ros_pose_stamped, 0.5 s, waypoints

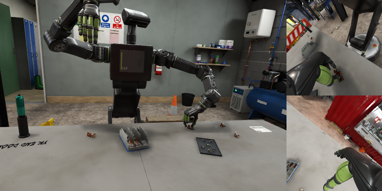R 515 -215 469, 0 0 -100, 100 0 0, 96, tips 15 -12 123, 21 106 124, 4 106 125, -13 107 122, -28 104 102. L 371 322 24, 0 0 -100, 26 97 0, 11, tips 15 -28 124, 15 -66 126, 7 -44 74, -10 -40 66, -22 -39 60. Base. Camera 1237 -176 441, -94 22 -25, 21 98 6
right_pose: {position: {x: 0.5151, y: -0.2145, z: 0.4689}, orientation: {x: -0.706, y: -0.708, z: 0.001, w: 0.002}}
right_gripper: {position: 0.0960}
right_thumb: {thumb_x: 0.0149, thumb_y: -0.0119, thumb_z: 0.1231}
right_index: {index_x: 0.0211, index_y: 0.1056, index_z: 0.1242}
right_middle: {middle_x: 0.0039, middle_y: 0.1062, middle_z: 0.1253}
right_ring: {ring_x: -0.0126, ring_y: 0.1067, ring_z: 0.1216}
right_little: {little_x: -0.0282, little_y: 0.1044, little_z: 0.1022}
left_pose: {position: {x: 0.3710, y: 0.3222, z: 0.0244}, orientation: {x: -0.129, y: -0.992, z: 0.000, w: 0.001}}
left_gripper: {position: 0.0115}
left_thumb: {thumb_x: 0.0152, thumb_y: -0.0281, thumb_z: 0.1243}
left_index: {index_x: 0.0152, index_y: -0.0656, index_z: 0.1256}
left_middle: {middle_x: 0.0066, middle_y: -0.0435, middle_z: 0.0743}
left_ring: {ring_x: -0.0097, ring_y: -0.0402, ring_z: 0.0660}
left_little: {little_x: -0.0216, little_y: -0.0394, little_z: 0.0598}
base: {forward: 0.0000, left: 0.0000, turn_left: 0.000}

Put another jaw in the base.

right_pose: {position: {x: 0.5151, y: -0.2146, z: 0.4689}, orientation: {x: -0.706, y: -0.708, z: 0.000, w: 0.002}}
left_pose: {position: {x: 0.3711, y: 0.3222, z: 0.0248}, orientation: {x: -0.129, y: -0.992, z: 0.000, w: 0.000}}
left_gripper: {position: 0.0000}
left_thumb: {thumb_x: 0.0153, thumb_y: -0.0366, thumb_z: 0.1243}
left_index: {index_x: 0.0162, index_y: -0.0540, index_z: 0.1258}
left_middle: {middle_x: 0.0065, middle_y: -0.0437, middle_z: 0.0737}
left_ring: {ring_x: -0.0097, ring_y: -0.0402, ring_z: 0.0661}
left_little: {little_x: -0.0215, little_y: -0.0394, little_z: 0.0599}
base: {forward: -0.0001, left: 0.0002, turn_left: 0.000}
